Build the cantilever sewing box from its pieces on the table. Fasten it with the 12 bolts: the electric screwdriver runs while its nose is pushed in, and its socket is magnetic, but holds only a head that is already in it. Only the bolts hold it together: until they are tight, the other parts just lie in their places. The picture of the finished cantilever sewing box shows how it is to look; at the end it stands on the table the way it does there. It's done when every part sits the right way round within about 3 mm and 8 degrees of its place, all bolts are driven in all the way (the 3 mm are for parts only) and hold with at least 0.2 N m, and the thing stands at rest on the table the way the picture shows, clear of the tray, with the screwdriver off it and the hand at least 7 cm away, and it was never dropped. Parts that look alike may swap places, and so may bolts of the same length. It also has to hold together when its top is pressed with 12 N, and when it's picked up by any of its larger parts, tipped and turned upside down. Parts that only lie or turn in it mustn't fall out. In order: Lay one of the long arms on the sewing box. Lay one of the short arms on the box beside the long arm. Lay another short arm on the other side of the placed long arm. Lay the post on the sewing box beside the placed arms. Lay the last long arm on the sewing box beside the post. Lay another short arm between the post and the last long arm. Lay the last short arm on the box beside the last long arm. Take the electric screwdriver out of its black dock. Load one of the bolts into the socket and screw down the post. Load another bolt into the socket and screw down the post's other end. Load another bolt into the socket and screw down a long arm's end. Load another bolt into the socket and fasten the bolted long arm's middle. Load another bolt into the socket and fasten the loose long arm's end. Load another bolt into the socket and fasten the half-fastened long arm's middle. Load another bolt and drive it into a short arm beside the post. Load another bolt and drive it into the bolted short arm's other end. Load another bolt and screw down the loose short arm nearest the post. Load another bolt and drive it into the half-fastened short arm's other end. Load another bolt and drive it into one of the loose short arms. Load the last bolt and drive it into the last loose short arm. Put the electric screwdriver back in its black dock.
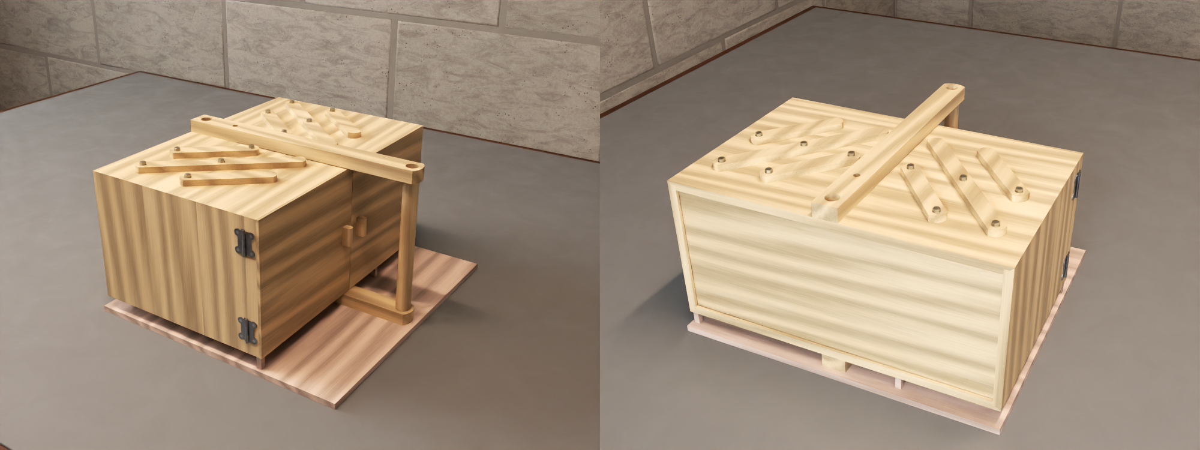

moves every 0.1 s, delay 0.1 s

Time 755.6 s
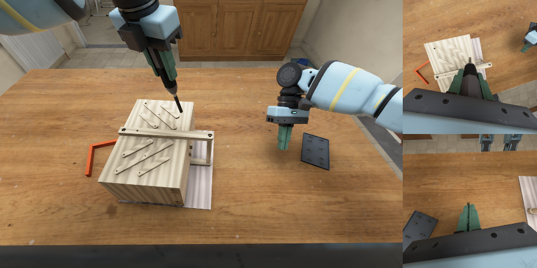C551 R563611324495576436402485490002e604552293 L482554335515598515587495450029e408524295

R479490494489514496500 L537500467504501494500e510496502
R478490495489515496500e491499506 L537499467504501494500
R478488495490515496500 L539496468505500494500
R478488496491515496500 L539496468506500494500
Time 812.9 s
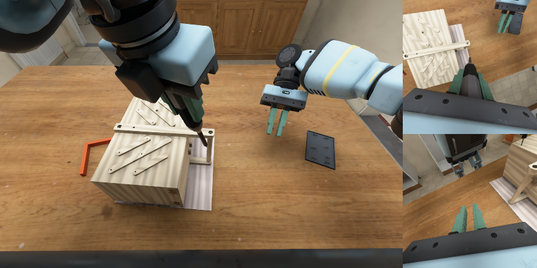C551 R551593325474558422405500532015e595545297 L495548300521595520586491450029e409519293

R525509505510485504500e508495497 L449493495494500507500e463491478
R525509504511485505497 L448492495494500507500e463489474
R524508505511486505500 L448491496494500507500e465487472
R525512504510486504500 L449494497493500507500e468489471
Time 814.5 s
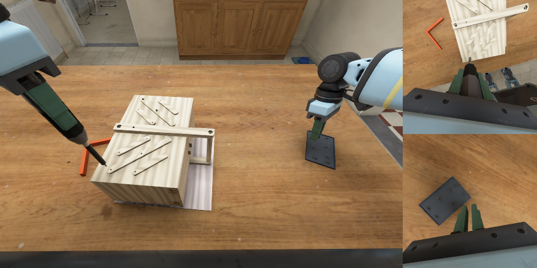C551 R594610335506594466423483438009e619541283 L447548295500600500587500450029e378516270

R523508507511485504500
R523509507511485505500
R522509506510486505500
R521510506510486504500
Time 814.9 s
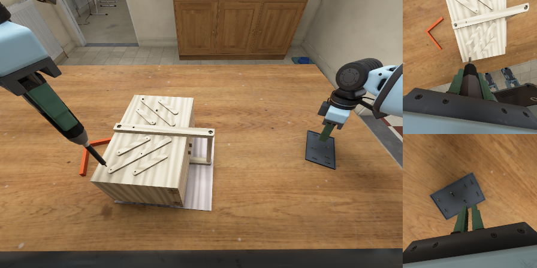C551 R605614337505598483440489421009e626542276 L447548295500600500587500450029e378516270

R519511506509487504500
R516513504508489503500e509502488
R512516503506493502500
R507517502503496501500
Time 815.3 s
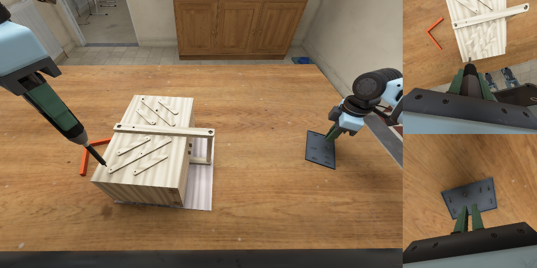C551 R613619340501600496456497410009e631544270 L447548295500600500587500450029e378516270

R503515501
R500510501
R500504500
hold
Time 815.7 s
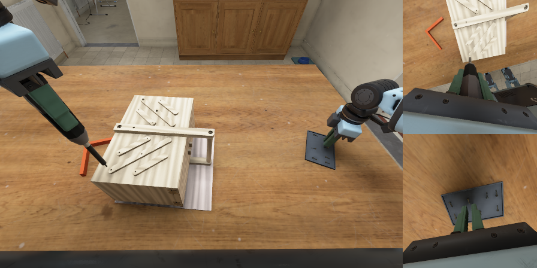C551 R614626340500600499460499408009e631547269 L447548295500600500587500450029e378516270

hold
R500500500
hold
R500502500 L500500500
Re498496501 L500501500
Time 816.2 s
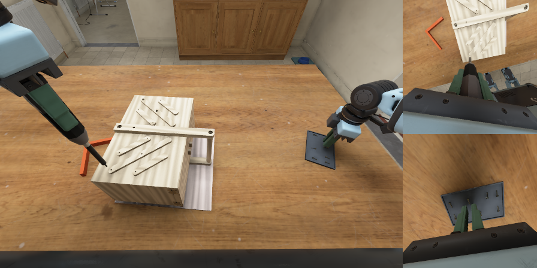C551 R614626340500600499460499408009e631547269 L447548295500600500587500450029e378516270

Re496492502
Re495490502
Re494491502 Le499490498
Re494491502 L500499500e499490497
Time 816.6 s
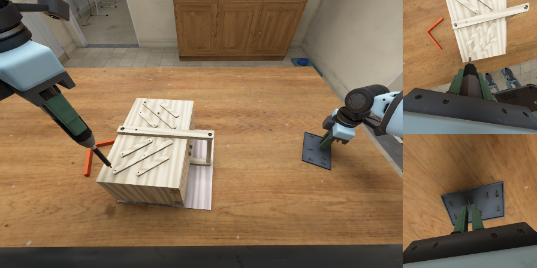C551 R614632342500600499460499409009e630549272 L447554298500600500587500450029e377519272

R500499500e495491502 L500498500
hold
hold
hold
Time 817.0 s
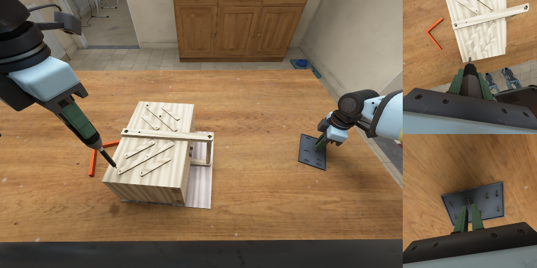C551 R614636344500600499460499409009e628551275 L447559300500600500587500450029e377521273

hold
hold
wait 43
R500501500 L500500500
R501503500501499501500 L500505501
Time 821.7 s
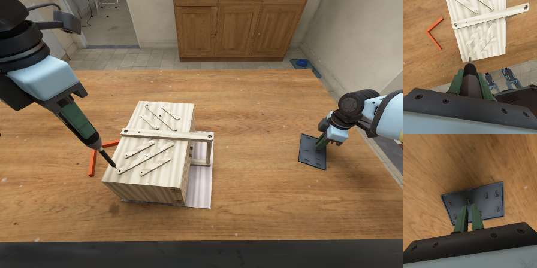C551 R614636344500600499460499409009e628551275 L447558300500600500587500450029e377521273

R502506500501498501500 L500510502
R502508500 L500509501
R501508500500499500500 L500505501
L500502500
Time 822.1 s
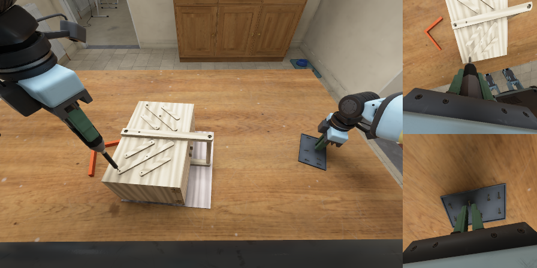C551 R615638345499600500461500408009e628552275 L446562300500600500587500450029e377522273

hold
hold
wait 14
R500501500
R500501499
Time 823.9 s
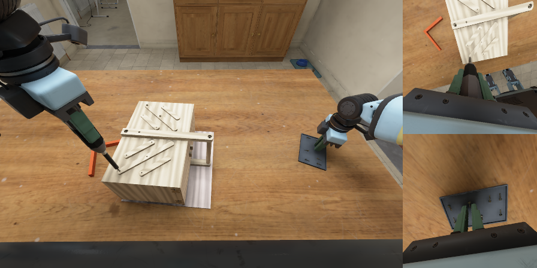C551 R615639344500600500462500408009e627553275 L446562300500600500587500450029e376523273

R500502499
R500502499
R500503500
R500503500
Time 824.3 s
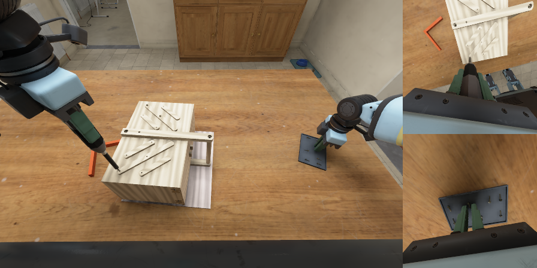C551 R615640344500600500462500408009e627553275 L446562300500600500587500450029e376523273

R500503500
R500503500
R500503500
R499503500
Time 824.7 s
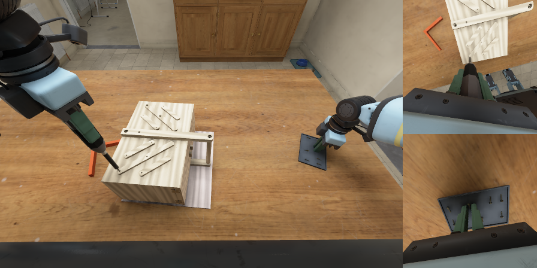C551 R615641344500600500462500408009e627554275 L446562300500600500587500450029e376523273

R500500500
hold
hold
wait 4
R500500500500500500491
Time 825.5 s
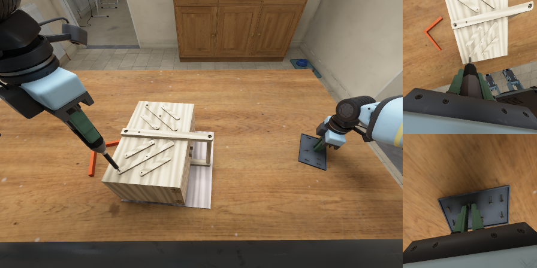C551 R615641344500600500462500408009e627554275 L446562300500600500587500450029e376523273

hold
hold
hold
hold
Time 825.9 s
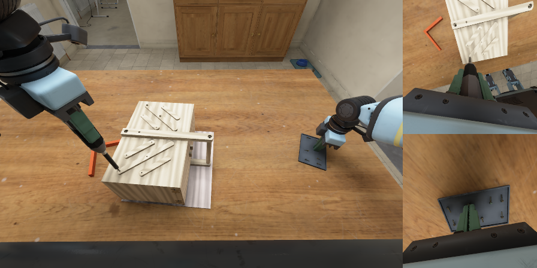C551 R615641344500600500462500408002e627554275 L446562300500600500587500450029e376523273

R500498499
R500496499
R500494500
R500493500
R500494499
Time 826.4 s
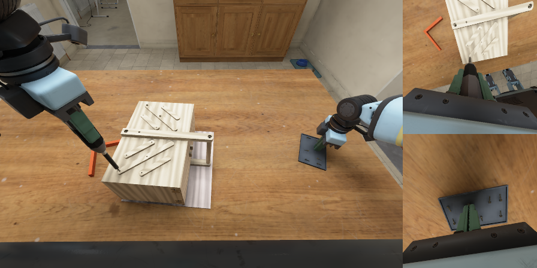C551 R615640344500600500462500408002e627553275 L446562300500600500587500450029e376523273

hold
R500500500500499500500
hold
hold
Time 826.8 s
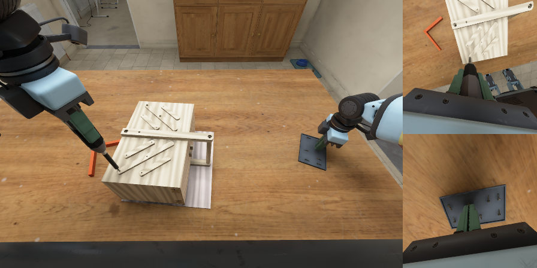C551 R615638344500600500462500407002e628552274 L446562300500600500587500450029e376523273

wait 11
L500500500
L500501500
L500502500
L501504500
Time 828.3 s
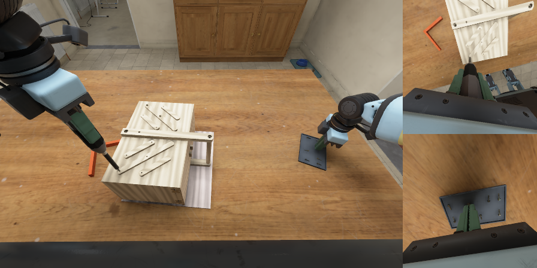C551 R615638344500600500463500407002e628552274 L446563300500600500587500450029e376523273

L501504500
L500501500
hold
L500500500
L500501500
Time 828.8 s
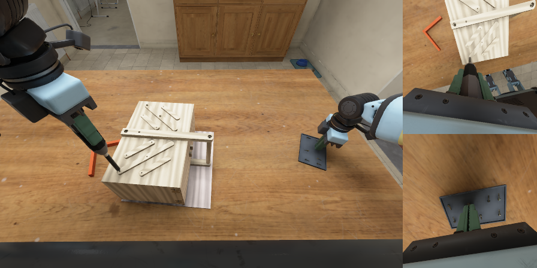C551 R615638344500600500463500407002e628552274 L447564300500600500587500450029e376524273

L500502500
L500502500
L500502500
L500502500
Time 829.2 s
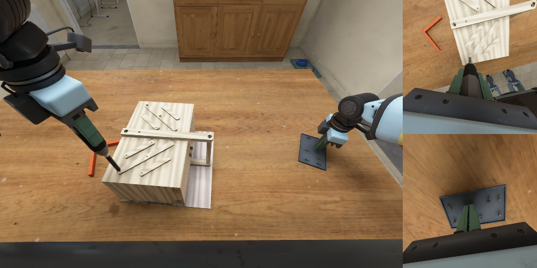C551 R615638344500600500463500407002e628552274 L447565300500600500587500450029e376524273

hold
L500502500
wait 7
Le505544516
Re500499500
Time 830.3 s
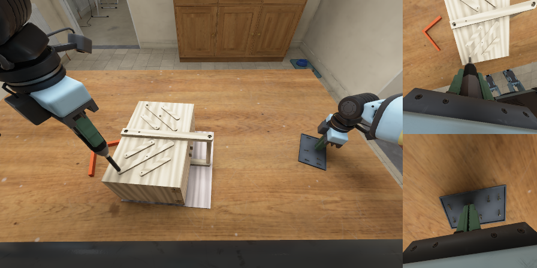C551 R615638344500600500463500407002e628552275 L447566300500600500587500450029e376524273

Le503524507
hold
hold
hold
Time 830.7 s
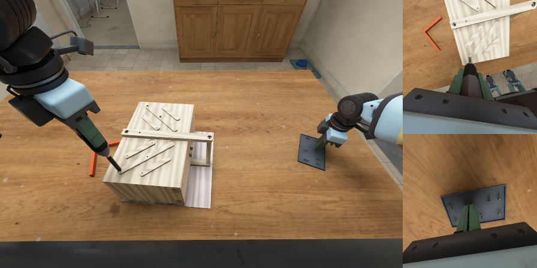C551 R615639345500600500463499407002e627553275 L447567301500600500587500450029e378536278

hold
hold
hold
hold
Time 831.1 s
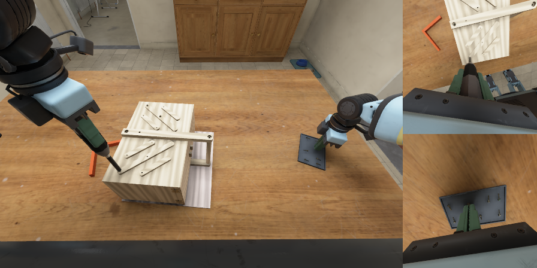C551 R615639344500600500463500407002e628553275 L447566301500600500587500450029e378536278

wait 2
L500501500
L500502500
L500504500
hold
L500503500
L500503500
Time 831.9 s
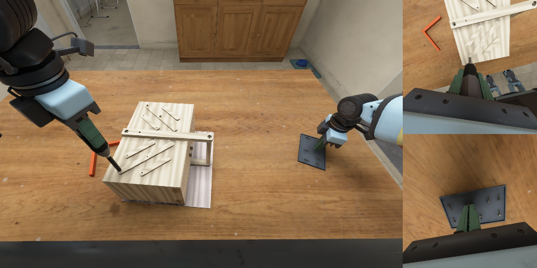C551 R615639345500600500463500407002e627553275 L447567301500600500587500450029e377536278

L500504500
L500504500
L500504500
hold
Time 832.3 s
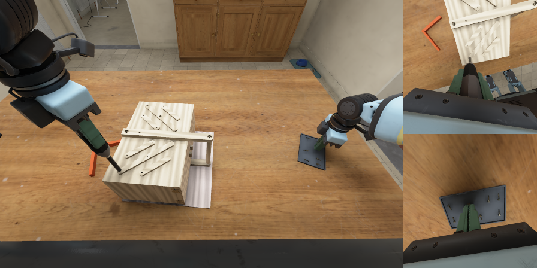C551 R615639345500600500463500407002e627553275 L447567301500600500587500451029e377536278

L500504500
hold
L500504500
L500505500
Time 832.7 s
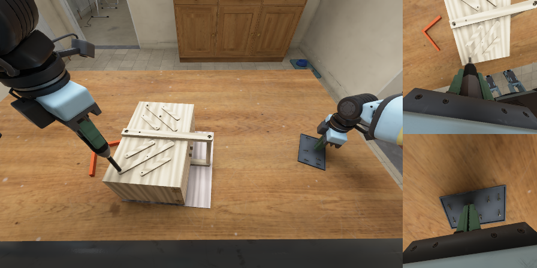C551 R615639345500600500463500407002e627553275 L447567301500600500587500451029e377537278

hold
hold
hold
hold
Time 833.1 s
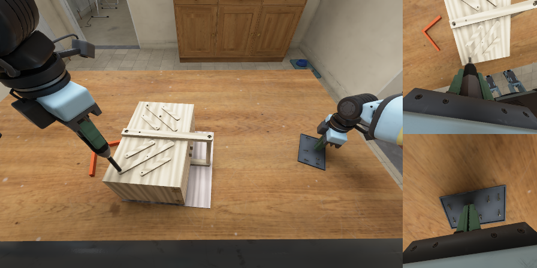C551 R615639345500600500463500407002e627553275 L447568301500600500587500451029e377537278

hold
hold
hold
hold
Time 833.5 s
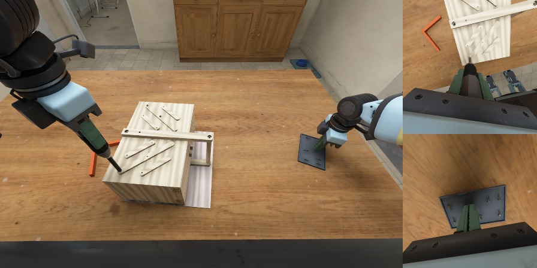C551 R615639345500600500463500407002e627553275 L447568301500600500587500451029e377537278

L500504500
L500505500
hold
hold
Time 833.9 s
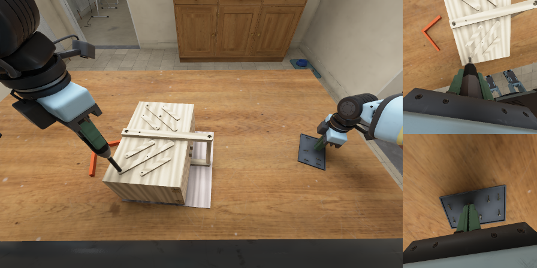C551 R615639345500600500463500407002e627553275 L447568301500600500587500451029e377537278

hold
hold
hold
hold
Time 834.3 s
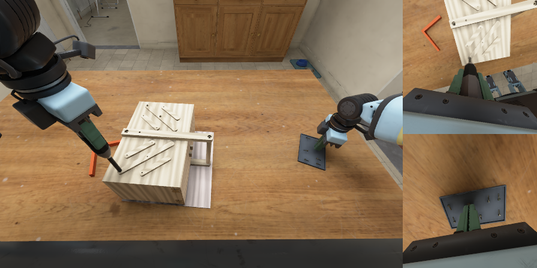C551 R615639345500600500463500407002e627553275 L447568301500600500587500451029e377537278

hold
hold
L500505500
hold
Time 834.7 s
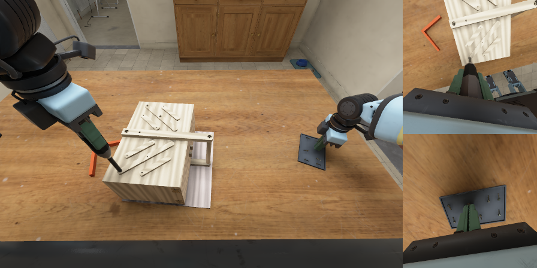C551 R615639345500600500463500407002e627553275 L447568301500600500587500451029e377537278

hold
hold
hold
hold
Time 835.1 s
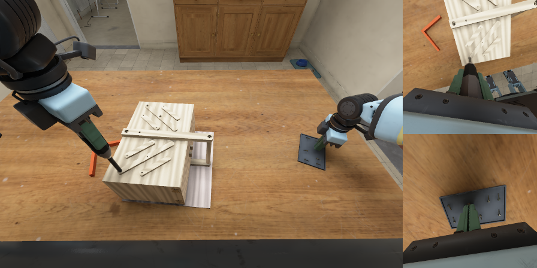C551 R615639345500600500463500407002e627553275 L447568301500600500587500451029e377537278

hold
hold
hold
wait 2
Le514548514
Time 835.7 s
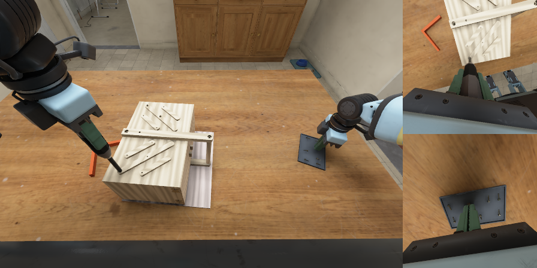C551 R615639345500600500463500407002e627553275 L447568301500600500587500451029e377537278

hold
hold
hold
hold
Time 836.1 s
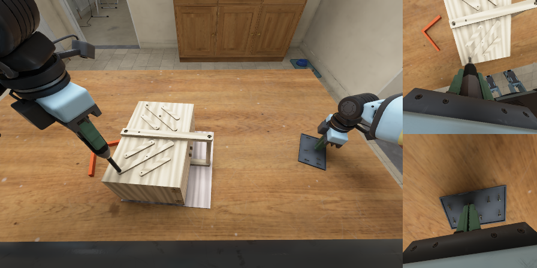C551 R615639344500600500462500407002e628552275 L447568300500600500587500450029e381548281

hold
hold
hold
hold
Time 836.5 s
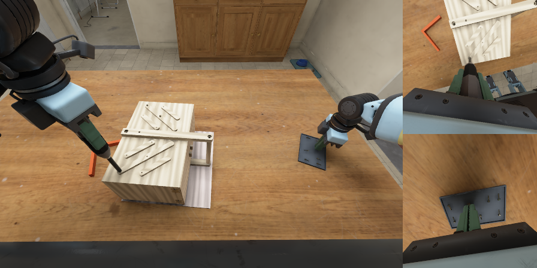C551 R615639344500600500462500407002e628552275 L447568300500600500587500451029e381548281

hold
hold
hold
hold
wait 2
